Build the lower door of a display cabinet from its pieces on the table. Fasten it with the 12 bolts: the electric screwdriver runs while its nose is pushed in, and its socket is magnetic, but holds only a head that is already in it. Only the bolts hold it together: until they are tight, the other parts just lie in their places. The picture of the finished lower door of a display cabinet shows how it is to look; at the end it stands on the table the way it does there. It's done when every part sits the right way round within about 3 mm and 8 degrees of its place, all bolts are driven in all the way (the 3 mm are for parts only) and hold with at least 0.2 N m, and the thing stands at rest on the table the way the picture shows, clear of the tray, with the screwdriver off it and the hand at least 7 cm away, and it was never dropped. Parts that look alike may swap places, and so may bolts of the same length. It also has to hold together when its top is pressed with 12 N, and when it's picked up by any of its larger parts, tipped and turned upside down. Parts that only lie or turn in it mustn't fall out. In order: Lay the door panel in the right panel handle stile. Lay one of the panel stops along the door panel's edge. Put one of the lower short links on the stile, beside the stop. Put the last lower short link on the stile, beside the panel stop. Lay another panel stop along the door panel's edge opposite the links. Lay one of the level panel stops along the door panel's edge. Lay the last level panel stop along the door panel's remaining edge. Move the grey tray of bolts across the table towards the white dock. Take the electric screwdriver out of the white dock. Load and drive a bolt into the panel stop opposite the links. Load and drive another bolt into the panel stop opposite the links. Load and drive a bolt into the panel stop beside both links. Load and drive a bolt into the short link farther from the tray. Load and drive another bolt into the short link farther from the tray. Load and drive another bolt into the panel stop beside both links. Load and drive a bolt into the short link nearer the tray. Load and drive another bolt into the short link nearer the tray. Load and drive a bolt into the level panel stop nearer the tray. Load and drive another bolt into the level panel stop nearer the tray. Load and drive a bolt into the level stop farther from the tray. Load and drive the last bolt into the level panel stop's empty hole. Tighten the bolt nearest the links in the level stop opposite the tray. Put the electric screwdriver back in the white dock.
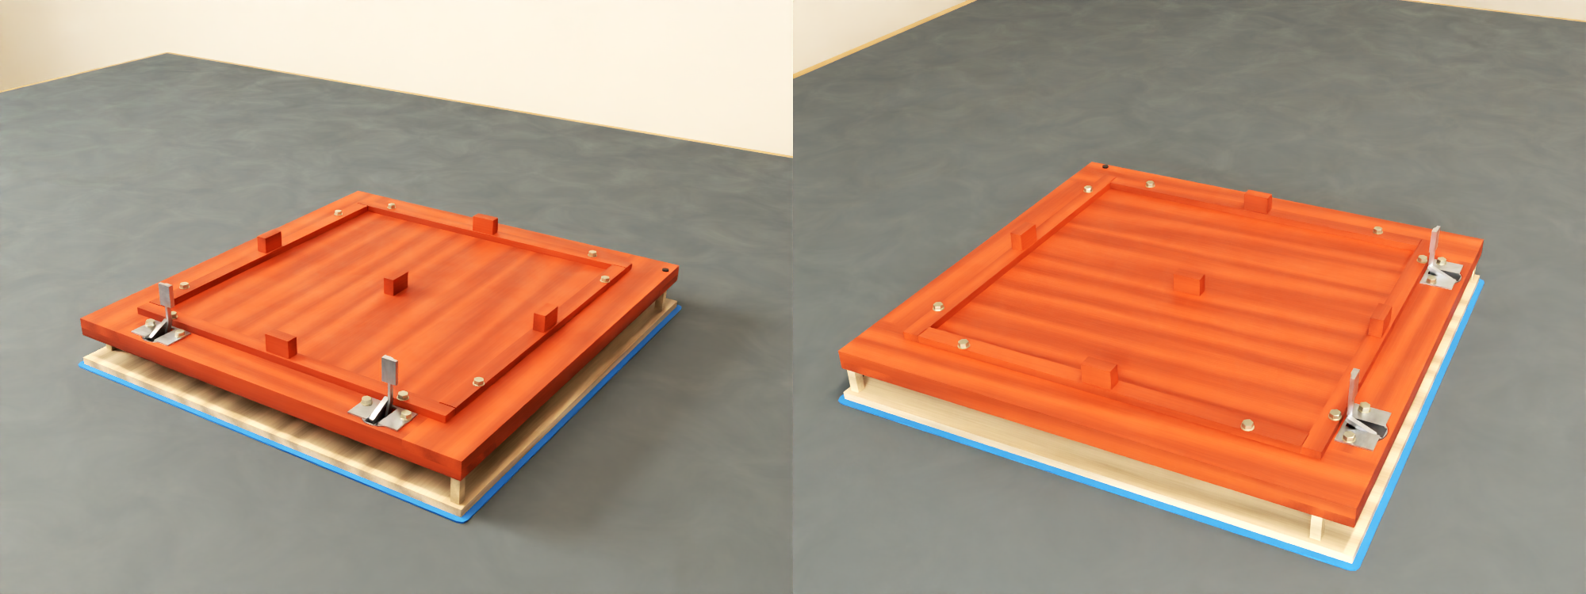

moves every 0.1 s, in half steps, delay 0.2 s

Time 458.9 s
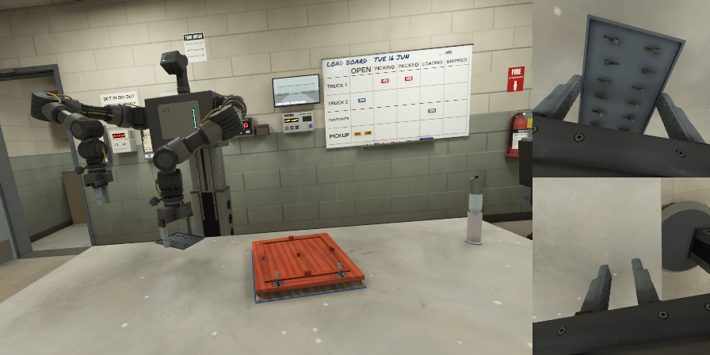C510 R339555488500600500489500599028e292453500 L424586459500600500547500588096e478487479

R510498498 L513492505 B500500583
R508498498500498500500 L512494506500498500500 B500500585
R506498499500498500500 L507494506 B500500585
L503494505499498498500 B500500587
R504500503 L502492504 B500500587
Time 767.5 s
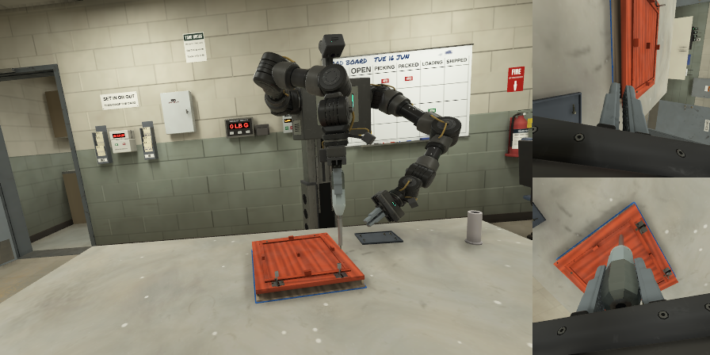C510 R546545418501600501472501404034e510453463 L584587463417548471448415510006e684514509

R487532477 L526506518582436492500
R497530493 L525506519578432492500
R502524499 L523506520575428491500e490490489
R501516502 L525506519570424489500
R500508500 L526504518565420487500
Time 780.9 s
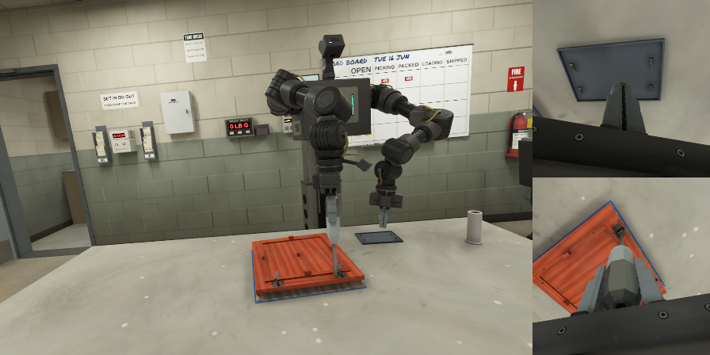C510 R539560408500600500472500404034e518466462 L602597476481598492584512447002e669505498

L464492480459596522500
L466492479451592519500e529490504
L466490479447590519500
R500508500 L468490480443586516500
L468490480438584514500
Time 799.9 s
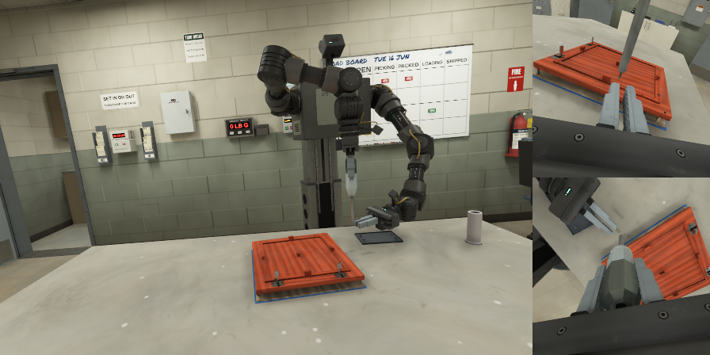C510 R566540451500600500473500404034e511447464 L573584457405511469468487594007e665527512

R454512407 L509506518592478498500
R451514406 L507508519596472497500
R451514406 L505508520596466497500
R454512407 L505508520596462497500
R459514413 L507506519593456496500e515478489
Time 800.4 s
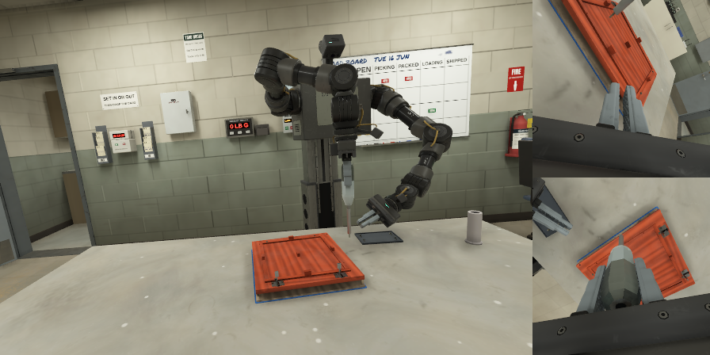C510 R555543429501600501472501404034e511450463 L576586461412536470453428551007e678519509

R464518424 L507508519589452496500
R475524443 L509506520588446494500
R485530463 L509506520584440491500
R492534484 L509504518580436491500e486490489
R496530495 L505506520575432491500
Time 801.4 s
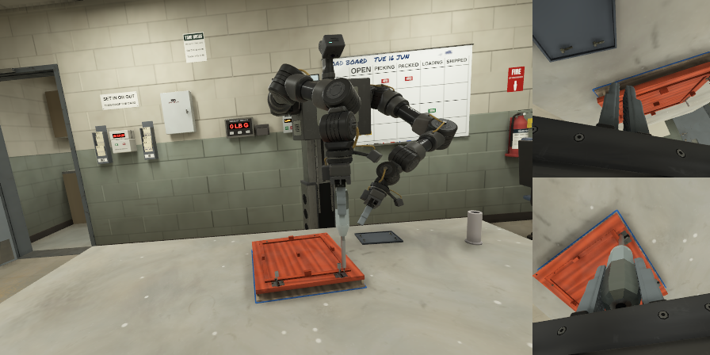C510 R545556408500600500472500404034e522463462 L580590470444580480484465408007e675516506

R499496503 L508504523549410481500e439504489
L510504522543408479500e435494484
L509504520539406479500e430488482
L508504523534406477500e427468473
L508504523528408476500e426446464
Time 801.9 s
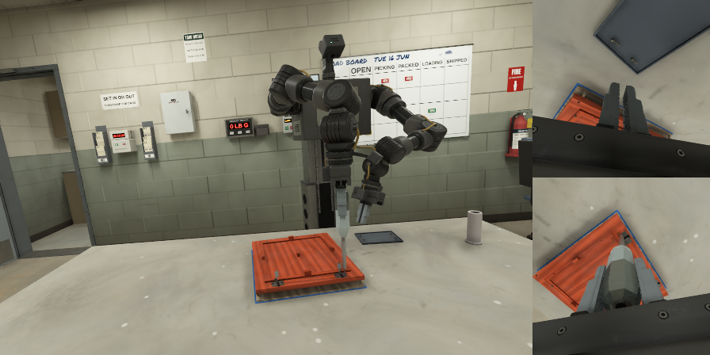C510 R546556408500600500472500404034e522463462 L582591476470595488556507417007e661516503

L509510518522416476500e428442470
L508516516517428479500e436466486
L504522514511446486500
L504526509506464490500
L503526505504482494500
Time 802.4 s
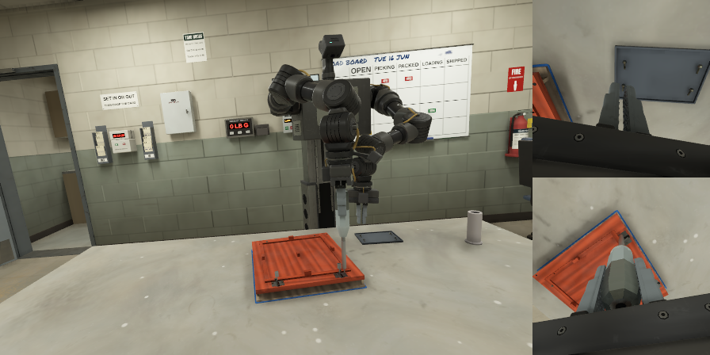C510 R546556408501600500472500404034e522463462 L585593480495600497598504481007e644506497

L501522502501494497500
L500512500
L500504500
L501500502500500500500
L501500502
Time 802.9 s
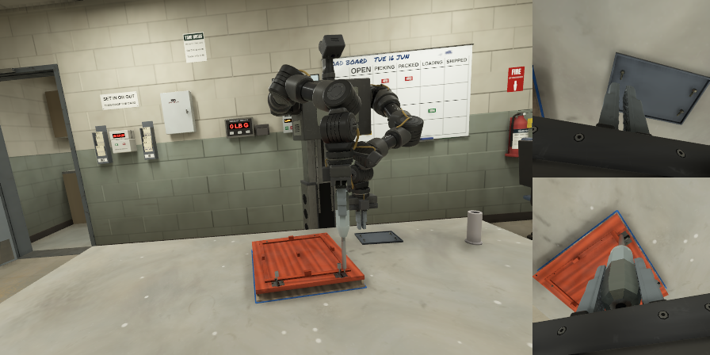C510 R546556408500600500472500404034e522463462 L585599481500600500600500498007e639509498

hold
hold
hold
hold
hold
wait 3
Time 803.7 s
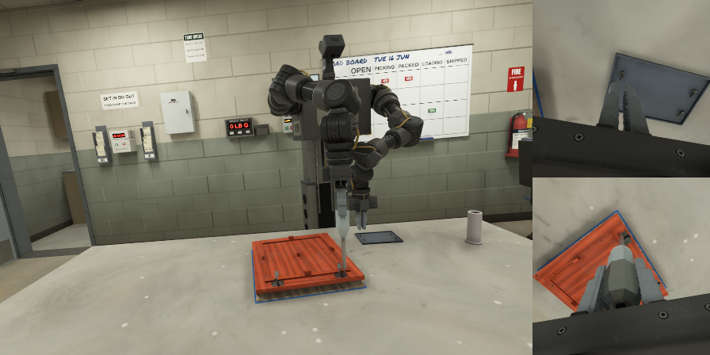C510 R546556408500600500472500404034e522463462 L585599481500600500600500498007e639509499

hold
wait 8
R501500502
R500502500
R500502500
R500502500
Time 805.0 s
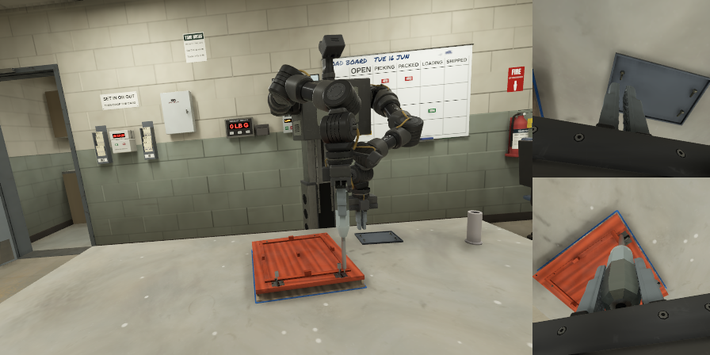C510 R546556408500600500472500404034e522463462 L585599481500600500600500498007e639509499

R501502502
R501496502
hold
hold
hold
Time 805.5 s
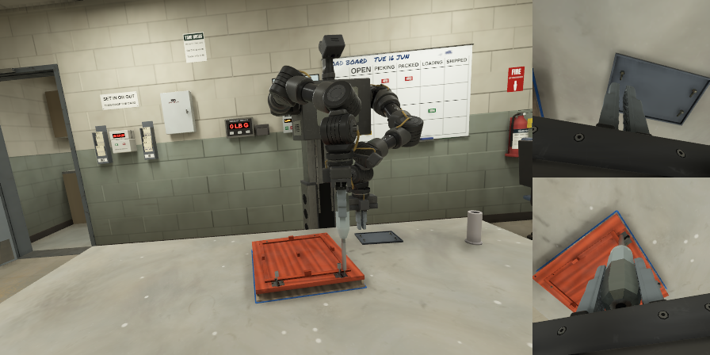C510 R546557408500600500472500404034e522464462 L585599481500600500600500498007e639509499

hold
hold
hold
hold
hold
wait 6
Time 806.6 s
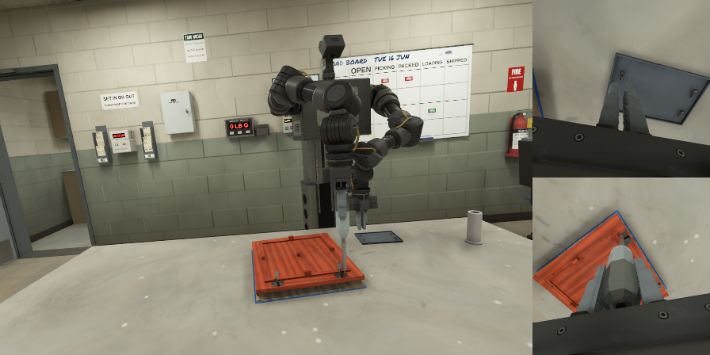C510 R546557408500600500472500404034e522464462 L585599481500600500600500498007e639509499

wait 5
R501498502
R501500502
hold
R500498500
hold
hold
hold
hold
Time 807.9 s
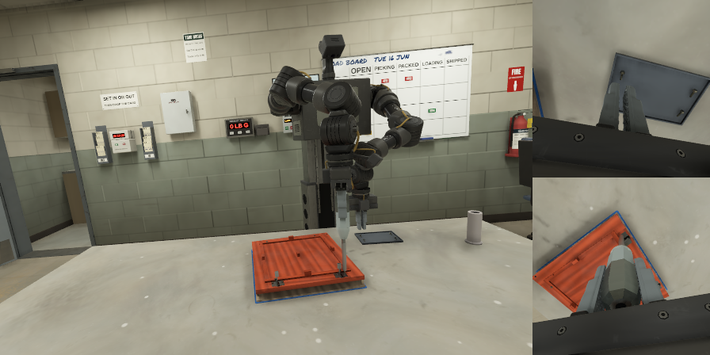C510 R546557408501600500472500404034e522464462 L585599481500600500600500498007e639509499

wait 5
R501500502
hold
R500500500
R500500500
hold
R501500502
R501500502
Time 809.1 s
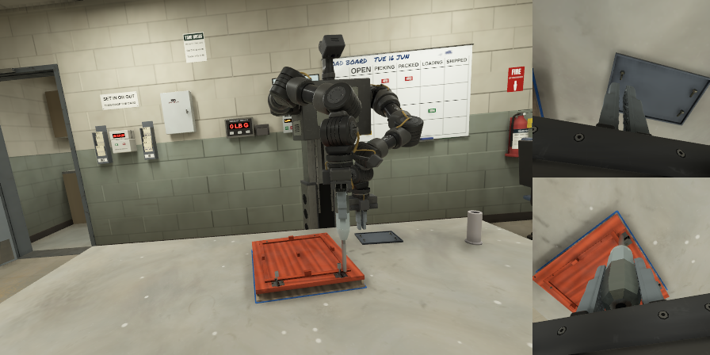C510 R546558408501600500472500404034e522465462 L585599481500600500600500498007e639509499

hold
R501500502
hold
R500502500
R500504500
R501506502
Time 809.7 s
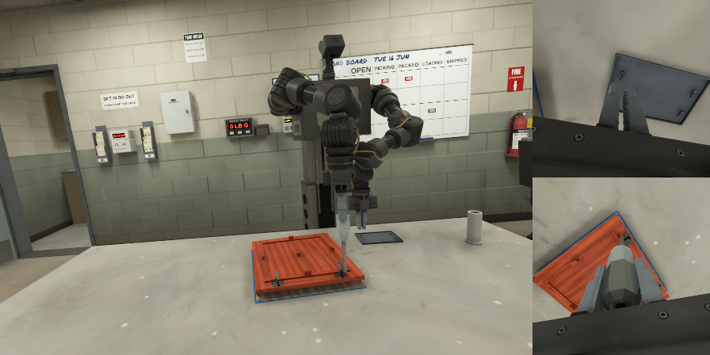C510 R546559408500600500472500404034e522465462 L585599481500600500600500498007e639509499

R500498500
R500496500
hold
hold
hold
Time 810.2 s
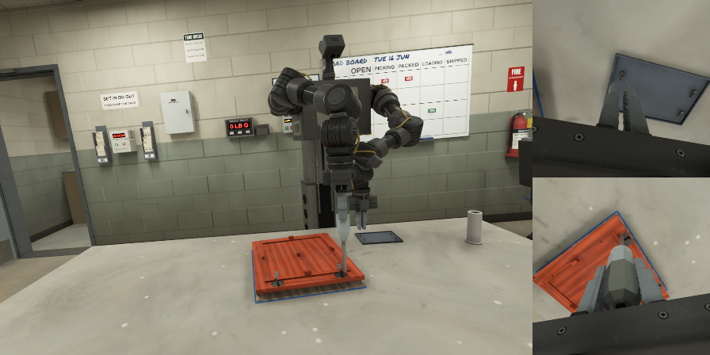C510 R546559408500600500472500404034e523465462 L585599481500600500600500498007e639509499

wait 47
L501500502500500500503
R501502502 L500508504500500500503
R501504502 L498518510500500500497
R501508502 L495528513500500500497
L495532513
R501508502 L497526508
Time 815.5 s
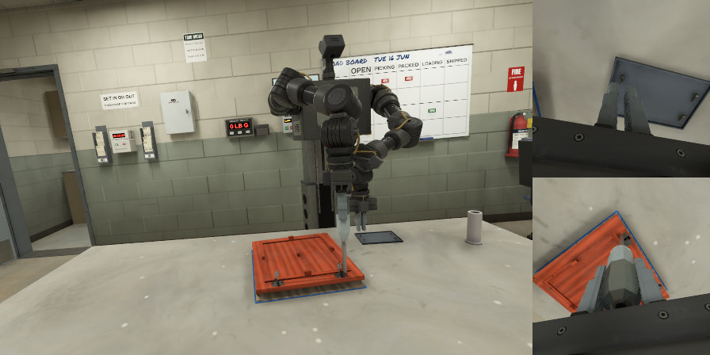C510 R546559408500600500472500404034e523465462 L585601483500600500600500498002e638510499

R501508502 L499518503500500500497
R500508500 L500508500500500500497
L500504500
R500508500
R498508501 L502504499
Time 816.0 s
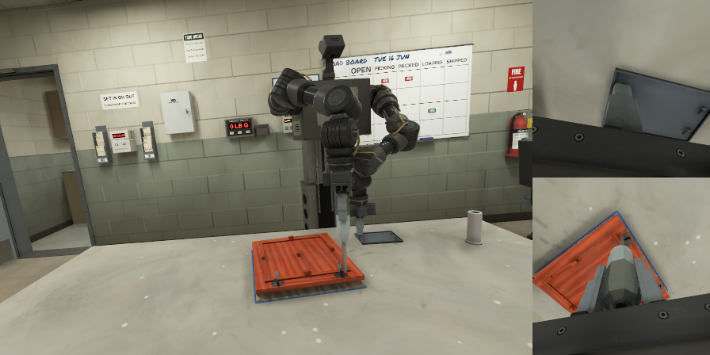C510 R546559408500600499472500404034e523466462 L584606484500600500600500498000e637514501

L506504499
L512504501
L516504501
L519504502
R500508500 L516504501
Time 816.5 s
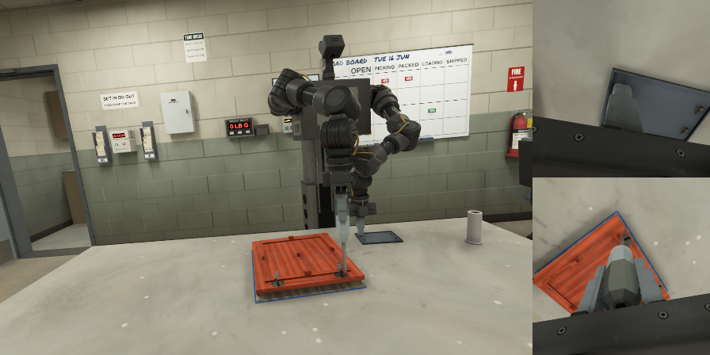C510 R546560408501600499472500404034e522466462 L586606485500600500600500498000e638514501

L510502502
hold
L502496499500502500508
L497484495500510500500
L493470490500518500500
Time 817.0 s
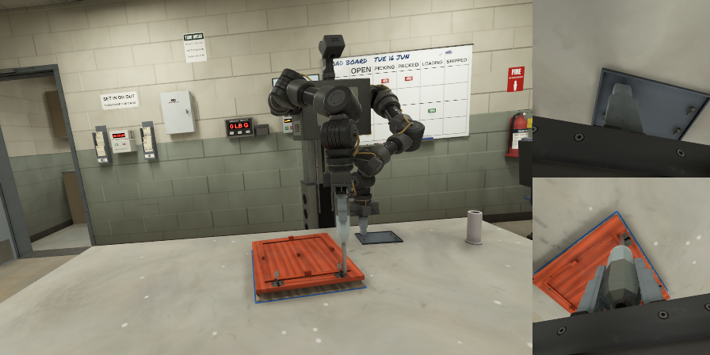C510 R546560408500600500472500404034e523466462 L588606485500600500600500498002e642514501

L489466485500526500500
L489470485500528500500
R500508500 L494482487500518500500
hold
hold
